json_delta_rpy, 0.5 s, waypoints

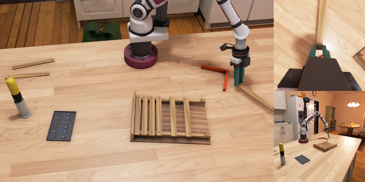R 276 404 51, 22 13 -97, 51 -86 0, 22. Camera 1131 -171 995, -67 9 -74, 13 99 0

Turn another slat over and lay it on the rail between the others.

{"arm": {"position": {"x": -61.8, "y": -141.2, "z": 124.6}, "rotation": {"roll": -15.3, "pitch": 22.7, "yaw": -2.0}, "grip": 0.24}}
